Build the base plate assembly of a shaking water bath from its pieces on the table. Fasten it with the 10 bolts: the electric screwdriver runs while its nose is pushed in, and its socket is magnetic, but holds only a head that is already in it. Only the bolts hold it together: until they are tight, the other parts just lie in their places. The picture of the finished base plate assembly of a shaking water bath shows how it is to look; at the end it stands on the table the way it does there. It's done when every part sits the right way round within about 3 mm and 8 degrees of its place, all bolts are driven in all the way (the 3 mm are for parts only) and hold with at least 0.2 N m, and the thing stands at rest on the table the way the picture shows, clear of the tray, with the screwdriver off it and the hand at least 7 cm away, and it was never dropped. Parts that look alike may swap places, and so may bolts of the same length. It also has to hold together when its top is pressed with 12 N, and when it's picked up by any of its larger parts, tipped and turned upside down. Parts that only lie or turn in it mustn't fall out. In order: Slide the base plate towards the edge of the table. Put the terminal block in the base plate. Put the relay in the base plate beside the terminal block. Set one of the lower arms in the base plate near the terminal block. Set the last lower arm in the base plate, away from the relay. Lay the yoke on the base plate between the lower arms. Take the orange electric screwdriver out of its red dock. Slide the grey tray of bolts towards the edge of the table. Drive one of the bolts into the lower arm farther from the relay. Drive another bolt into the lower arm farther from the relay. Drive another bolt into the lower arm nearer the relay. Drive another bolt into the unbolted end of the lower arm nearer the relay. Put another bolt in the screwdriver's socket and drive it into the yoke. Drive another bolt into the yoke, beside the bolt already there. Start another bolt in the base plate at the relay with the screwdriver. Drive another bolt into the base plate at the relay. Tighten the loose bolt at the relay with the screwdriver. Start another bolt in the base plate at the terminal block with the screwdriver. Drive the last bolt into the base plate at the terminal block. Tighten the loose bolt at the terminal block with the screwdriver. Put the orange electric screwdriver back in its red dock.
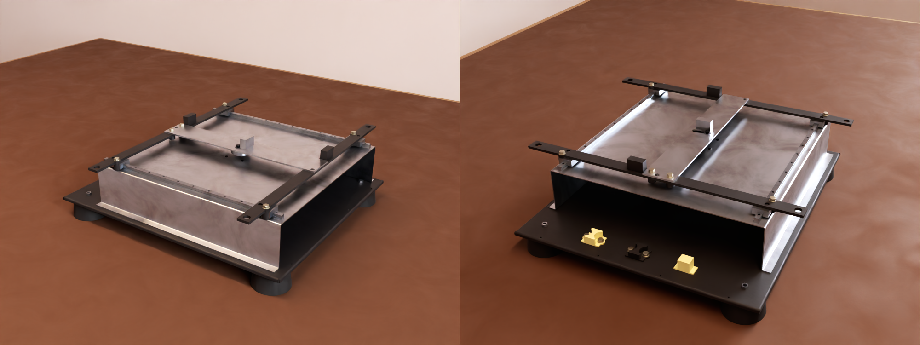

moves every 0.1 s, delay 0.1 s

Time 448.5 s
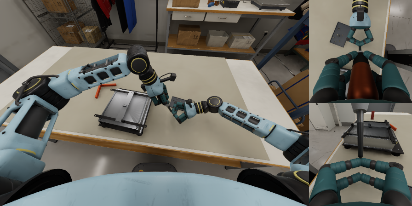C556 R524633318409542501501499600000t519496609i519505609m481506607r481495610e614586257 L510600318542591498498498400011t519514630i519487630m481496629r481505629e416566297 E500555

Li510525487m504533471r502467474
Li510525487m504533471r502467474
R498498499 Li510525487m504533471r502467474
Li510525487m504533471r502467474
Li510525487m504533471r502467473
Li510525487m504533471r502467473
Li510525487m504533471r502467473
Li510525487m504533471r502467473
Li510525487m504533471r502467473
Li510525487m504533471r502467473
Li510525487m504533471r502467473
R498498499 Li510525487m504533471r502467473
R496498499 Li510525487m504533471r502467473
R495497499 Li510525487m504533471r502467473
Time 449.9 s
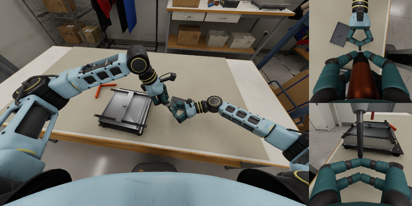C556 R523633318409542501501499600000t519496609i519505609m481506607r481495610e614586257 L510600318542591498498498400011t519514630i519487630m481496629r481505629e416566297 E500555

Li510525487m504533471r502467473
R496497499 Li510525487m504533471r502467473
Li510525487m504533471r502467473
R498498499 Li510525487m504533471r502467473
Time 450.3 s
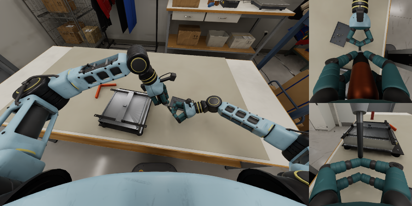C556 R523633318409542501501500600000t519496609i519505609m481506607r481495610e614587257 L510600318541591498498498400011t519514630i519487630m481496629r481505629e416566297 E500555

R500500499 Li509525487m504534471r500471480
R500501499 Li509525487m504534471
Li510525487m504533471
Li510525487m504533471
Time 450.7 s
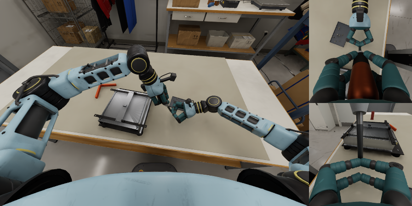C556 R523633318409542501501499600000t519496609i519505609m481506607r481495610e614587257 L510600318541591498498498400011t519514630i519487630m481496629r481505629e416566297 E500555

R499499499 Li510525487m504533471r500470479
Li510525487m504533471
Li510525487m504533471
Li510525487m504533471
Li510525487m504533471
Li510525487m504533471
Li510525487m504533471
Li510525487m504533471
R500500499t500503497i500495496m500496498r500506494 Li510525487m504533471
R501500499t500498499i500501498m500501500r500500497 Li510525487m504533471
R502500499t500492500i500507500m500507501r500493498 Li510525487m504533471
R502499498500500500500t500490501i500510501m500509502r500490499 Li510525487m504533471r500470478
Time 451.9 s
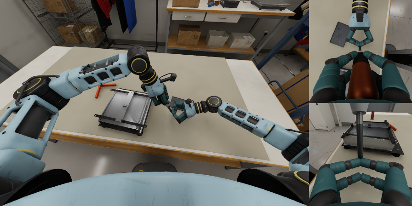C556 R523633318409542501501499600000t519493608i519506608m481508608r481493609e614587257 L511601318542591498498498400011t519514630i519487630m481496629r481505630e416566297 E500555

R501500498t500491501i500509501 Li510525487m504533471
Li510525487m504533471
R500502499t500498500m500502500r500498500 Li510525487m504533471
R501503499 Li510525487m505533471
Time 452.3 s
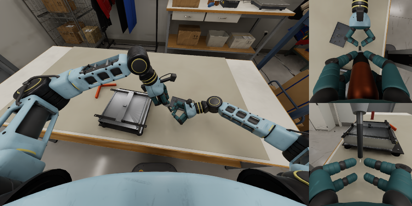C556 R524633318409542501501499600014t519485609i519515609m481515609r481485609e614587257 L511601318542591498498498400011t519514630i519487630m481496629r481505630e416566297 E500555

R502506500 Li510525487m505533471
R503508499 Li510525487m505533471
R504509499 Li510525487m505533471
R504508498 Li510525487m505533471
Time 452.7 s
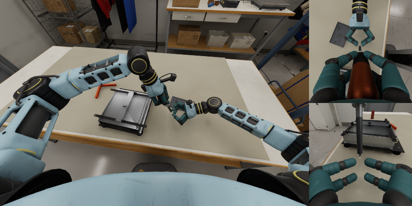C556 R525636318409542501501499600014t519485609i519515609m481515609r481485609e614587256 L511601318542591498498498400011t519514630i519487630m481496629r481505630e416566297 E500555

R503507499 Li510525487m505533471r500469478
Li510525487m505533471
R500501499 Li510525487m505533471
Li510525487m505533471r500469477
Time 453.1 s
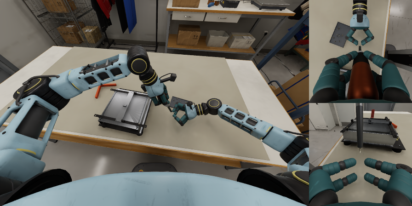C556 R526638318409542501501499600014t519485609i519515609m481515609r481485609e613588256 L511601318542591498498498400011t519514630i519487630m481496629r481505630e416566297 E500555

Li510525487m505533471
Li510525487m505533471
Li510525487m505533471
Li510525487m505533471
Li510525487m505533471
Li510525487m505533471
Li510525487m505533471
Li510525487m505533471
Li510525487m505533471
Li510525487m505533471
Li510525487m505533471r501469476
Li510525487m505533471r501469476
Li510525487m505533471r501469476
Li510525487m505533471r501469476
Li510525487m505533471r501469476
Li510525487m505533471r501468476
Li510525487m505533471r501468476
Li510525487m505533471r501468476
Li510525487m505533471r501468476
Li510525487m505533472r501468476
Li510525487m505533471r501468475
Li510525487m505533471r501468475
Li510525487m505533471r501468475
Li510525487m505533471r501468475
Li510525487m505533471r501468475
Li510525487m505533471r501468475
Li510525487m505533471r501468475
Li510525487m505533471r501468475
Li510525487m505533472r501468475
Lt498484493i510525487m505533472r501468475
Li510525487m505533472r501468475
Rt500503500i500497500m500497500r500503500 Li510525487m505533472r501468475
R501499499500500497500t500503498i500496498m500496498r500504498 L497495499i509525487m505533471r500471480
R503498499500500494500t500506496i500491494m500491494r500509494 L494491499i509525487m505533471
R507497499500500488500t500509493i500486490m500486490r500514490 L487485498500500501500i509525487m505533471
R511496499500500482500t500508495i500489492m500489492r500511492 L478482498500500502500i509525487m505533471r499470479
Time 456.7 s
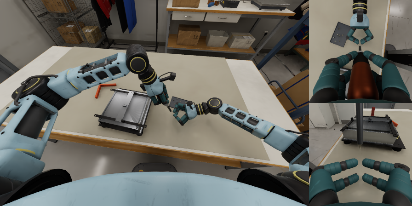C556 R527638318411546501501500600004t519489607i519509606m481509606r481491606e614587256 L510599318542591498498498400011t520514630i519487630m481496629r481505630e416566297 E500555

R513494499500499476500t500497504i500505505m500505505r500495505 L468481498500500504500i509525487m505533471
R515493499500499472500 L459483499500500505500i509525487m505533471
R517494499500500469500 L449488498500500507500i509525487m505533472e469489485
R519495501500501467500t500498501m500503502r500497502e500482516 L443493496500500508500i509525487m505533472
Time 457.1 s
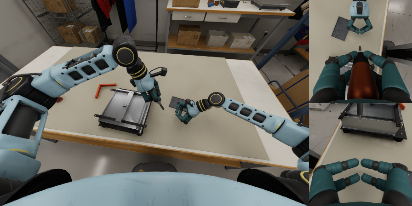C556 R533636318431572500500500600006t519489609i519510608m481511609r481489609e617579259 L496593318537593498498498400011t520514630i519487630m481496629r481505630e407562294 E500555

R521497509500504467500 L440497494500500508500i509525487m505533472
R521498519499507468500 L441499493500500508500i509525487m505533472
R520504531498511470500 L441500494499500508500i509525487m505533472
R518509541497515471500 L442499496499500509500i509525487m505533472
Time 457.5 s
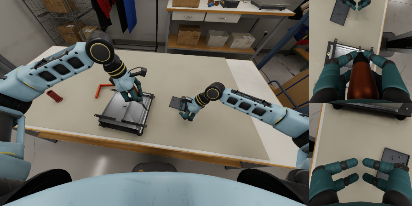C556 R540637322458591502506500600008t519488609i519512609m481512609r481488609e616575264 L478593317529596499499499400011t520514630i519487630m481496629r481505630e397559287 E500555

R517513546497517473500 L440498498499500509500i509525487m505533472
R517515547496517476500 L439498497499500509500i509525487m505533472
R515517538496514480500 L438498496500500509500i509525487m505533472
R511520528497511485500 L440498496500500509500i509526486m505533471
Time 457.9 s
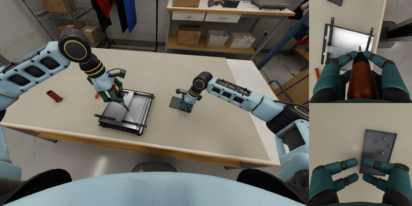C556 R548641338488599502525501597008t519488609i519512609m481512609r481488609e606577277 L458592316520598498499498400011t520514630i519487630m481496629r481505630e387558277 E500555

R507524516498507490500 L443497496500500509500i509526486m505533471
R504525508500504494500 L445497496499500509500i509526486m505533471
R502522502500502497500 L446500495499500508500i509525486m505533471
R501516499 L447503495500500508500t497483492i509525486m505533471
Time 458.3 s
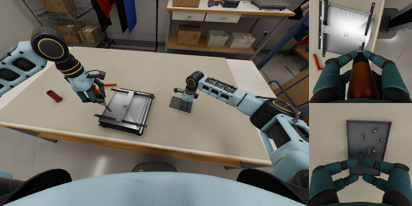C556 R551650344500600500533500594008t519488609i519512609m481512609r481488609e597579284 L438592315510599498499498400011t520514630i519487630m481496629r481506630e380557266 E500555

L455507496500500507500i509526486m505533471
L464510497500500506500i509525487m505533472r500471480
L478512498i510525487m505533472r499470479
L489512499i510525487m505533472r499470479
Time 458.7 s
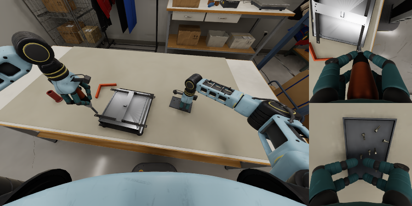C556 R551652344500600500534500594008t519488609i519512609m481512609r481488609e596581284 L422595315503600498499498400011t519514630i519487630m481496629r481506630e376556257 E500555

L497509499500500502500i510525487m505533472
L500506499500500501500i510525487m505533472
Lt497484493i510525487m505533472
Li510525487m505533472
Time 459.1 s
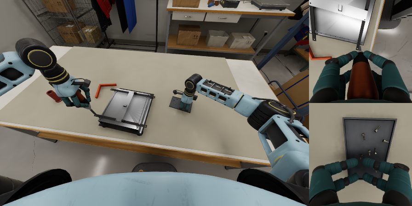C556 R551653344500600500534500594008t519488609i519512609m481512609r481488609e596581284 L421599315501600497499497400011t519514630i519487630m481496629r481505630e375556255 E500555

Li510525487m505533472
Li510525487m505533472
Li510525487m506533472
Li510525487m506533472
Li510525487m506533472
Li510525487m506533472
Li510525487m506533472
Li510525487m506533472
Li510525487m506533472r500470478
Li510525487m506533472
Li510525487m506533472
Li510525487m506533472
Li510525487m506533472
Li510525487m506533472
Li510525487m506533472
Li510525487m506533472r500469478
Li510525487m506533472
Li510525487m506533472
Li510525487m506533472
Li510525487m506533472
Li510525487m506533472
Li510525487m506533472r500469477
L502500498i510525487m506533472
L503501498i510525487m506533472
L504503499i510525487m506533472
L505504499i510525487m506533472
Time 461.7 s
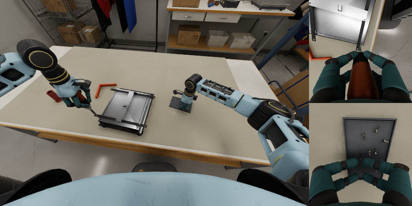C556 R551653344500600500534500594008t519488609i519512609m481512609r481488609e596581284 L421599314501600498499498400011t519514630i519487630m481496629r481505630e375556255 E500555

L505505499i509525487m506533472
L503504499i509525487m506533472
L502502500i509525487m506533472
L501501500i509525487m506533472
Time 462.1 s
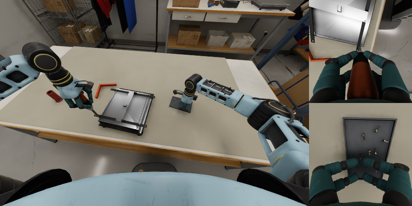C556 R551653344500600500534500594008t519488609i519512609m481512609r481488609e596581284 L422601315501600497499498400011t519514630i519487630m481496629r481505630e375557255 E500555

Li509525487m506533472
L501499499i509525487m506533472
Li509525487m506533472
Li509525487m506533472
Li509525487m506533472
Li509525487m506533472r501469476
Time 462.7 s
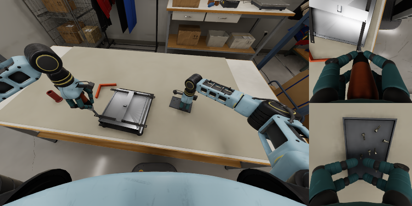C556 R551653344500600500534500594008t519488609i519512609m481512609r481488609e596581284 L422602315502600498499498400011t519514630i519487630m481496629r481505630e376557256 E500555

Li509525487m506533472
Li509525487m506533472
Li509525487m506533472
Li509525487m506533472
Li509525487m506533472r501468476
L501499498i509525487m506533472r501468476
L502501497i509525487m506533472r501468476
L501502497i509525487m506533472r501468476
L501502498i509525487m506533472r501468476
L501501499i509525487m506533472r501468476
L501501499i509525487m506533472r501468476
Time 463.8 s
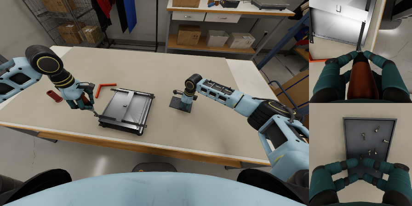C556 R551653344500600500534500594008t519488609i519512609m481512609r481488609e596581284 L422603314501600498499498400011t519514630i519487630m481496629r481505630e375557255 E500555

Li509525487m506533472r501468476
Li509525487m506533472r501468476
Li509525487m506533472r501468475
Li509525487m506533472r501468475
Li509525487m506533472r501468475
Li509525487m506533472r501468475
Li509525487m506533472r501468475
Li509525487m506533472r501468475
Li509525487m506533472r501468475
Li509525487m506533472r501468475
Li509525487m506533472r501468475
L501500499i509525487m506533472r501468475
L501501499i509525487m506533472r501468475
L501503499i509525487m506533472r501468475
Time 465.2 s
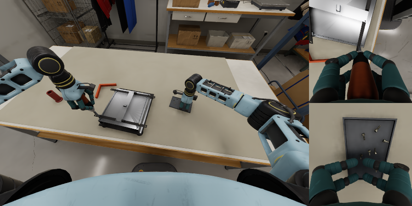C556 R551653344500600500534500594008t519488609i519512609m481512609r481488609e596581284 L422604315501600498499498400011t519514630i519487630m481496629r481505630e375557255 E500555

L501504499t497483492i509526486m506533471r500471480
Li509526486m506533471
R500500500 L500502499i509525487m506533472r499470479
Li509525487m506533472r499470479
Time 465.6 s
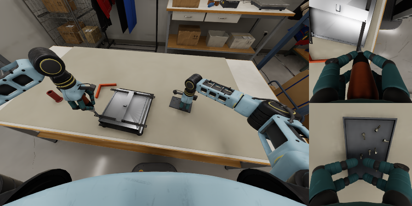C556 R551653344500600500534500594008t519488609i519512609m481512609r481488609e596581284 L422604315501600498499498400011t519514630i519487630m481496629r481505630e375558256 E500555

L500502498i509526487m506533472r500471480
Li509526487m506533472
L501503498i509526487m506533472
Li509526487m506533472
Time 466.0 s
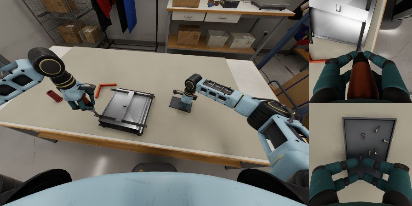C556 R551653344500600500534500594008t519488609i519512609m481512609r481488609e596581284 L422604315501600498499498400011t519514630i519487630m481496629r481505630e375558255 E500555

L500502499i509526487m506533472
L500502499i509526486m506533472
Li509526486m506533472
L500503498i509526487m506533472
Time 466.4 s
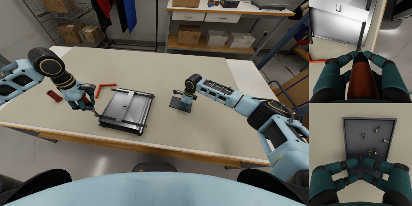C556 R551653344500600500534500594008t519488609i519512609m481512609r481488609e596581284 L422605315501600498499498400011t519514630i519487630m481496629r481505630e375558255 E500555

Li509526487m506533472
Li509526486m506533472
Li509526486m506533472
Li509526486m506533472
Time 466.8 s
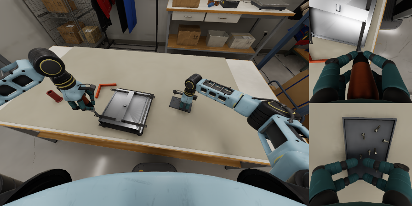C556 R551653344500600500534500594008t519488609i519512609m481512609r481488609e596581284 L422605315501600498499498400011t519514630i519487630m481496629r481505630e375558255 E500555

Li509526486m506533472
L500503499i509526486m506533472
Li509526486m506533472
Li509526486m506533472
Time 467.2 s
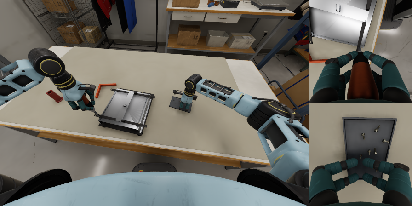C556 R551653344500600500534500594008t519488609i519512609m481512609r481488609e596581284 L422605315501600498499498400011t519514630i519487630m481496629r481505630e375558255 E500555

Li509526486m506533472
Li509526486m506533472
Li509526486m506533472
Li509526486m506533472
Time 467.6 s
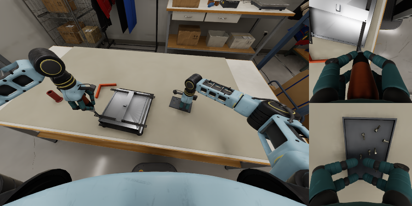C556 R551653344500600500534500594008t519488609i519512609m481512609r481488609e596581284 L422605315501600498499498400011t519514630i519487630m481496629r481505630e375558255 E500555

Li509526486m506533472
Li509526486m506533472
L500503498i509526486m506533472
Li510526486m506533472
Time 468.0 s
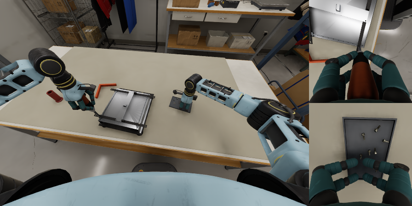C556 R551653344500600500534500594008t519488609i519512609m481512609r481488609e596581284 L422605315501600498499498400011t519514630i519487630m481496629r481505630e375558255 E500555

Li510526486m506533472
Li510526486m506533472
L500503499i510526486m506533472
Li510526486m506533472
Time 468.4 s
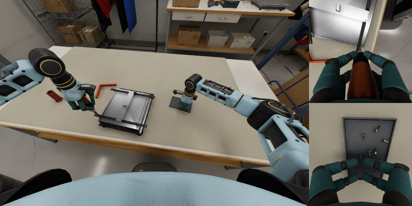C556 R551653344500600500534500594008t519488609i519512609m481512609r481488609e596581284 L422605315501600498499498400011t519514630i519487630m481496629r481505630e375558255 E500555

Li510526486m506533472
Li510526486m506533472
Li510526486m506533472
Li510526486m506533472
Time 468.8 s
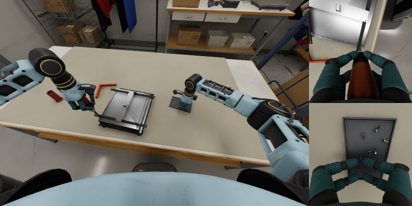C556 R551653344500600500534500594008t519488609i519512609m481512609r481488609e596581284 L422605315501600498499498400011t519514630i519487630m481496629r481505630e375558255 E500555

Li510526486m506533472
Li510526486m506533472
Li510526486m506533472e504527503
Re500497501 Li510526486m506533472
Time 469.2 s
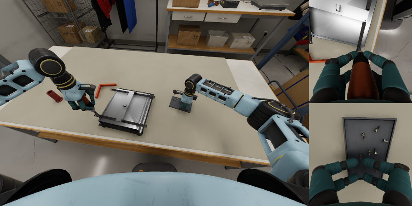C556 R551653344500600500534500594008t519488609i519512609m481512609r481488609e596581285 L422605315501600498499498400011t519514630i519487630m481496629r481506630e375559256 E500555

Li510526486m506533472
Li510526486m506533472
Li510526486m506533472
Li510526486m506533472
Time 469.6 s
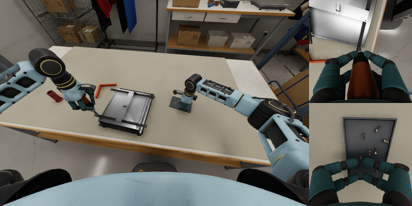C556 R551653344500600500534500594008t519488609i519512609m481512609r481488609e596581285 L422605315501600498499498400011t519514630i519487630m481496629r481505630e376564256 E500555

Li510526486m506533472
Li510526486m506533472
Li510526486m506533472
Li510526486m506533472
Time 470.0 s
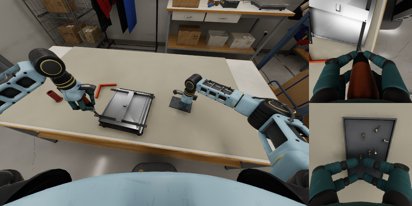C556 R551653344500600500534500594008t519488609i519512609m481512609r481488609e596581285 L422605315501600498499498400011t519514630i519487630m481496629r481505630e376564256 E500555

Li510526486m506533472
Li510526486m506533472
Li510526486m506533472
Li510526486m506533472
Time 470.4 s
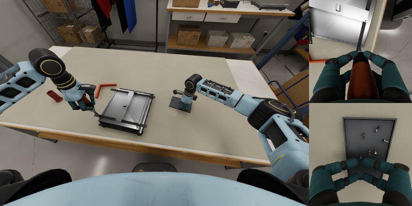C556 R551653344500600500534500594008t519488609i519512609m481512609r481488609e596581285 L422605315501600498499498400011t519514630i519487630m481496629r481505630e376564256 E500555

Li510526486m506533472
Li510526486m506533472
Li510526486m506533472
Li510526486m506533472e502508502
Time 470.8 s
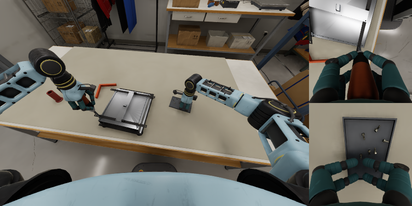C556 R551653344500600500534500594008t519488609i519512609m481512609r481488609e596581285 L422605315501600498499498400011t519514630i519487630m481496629r481505630e376564256 E500555

Li510526486m506533472
Li510526486m506533472
Li510526486m506533472
Li510526486m506533472
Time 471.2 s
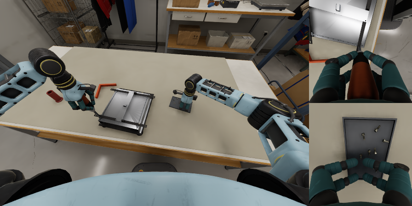C556 R551653344500600500534500594008t519488609i519512609m481512609r481488609e596580285 L422605315501600498499498400011t519514630i519487630m481496629r481505630e376565256 E500555

Li510526486m506533472
L501501499i510526486m506533472
L501498499i510526486m506533472
L501496499i510526486m506533472
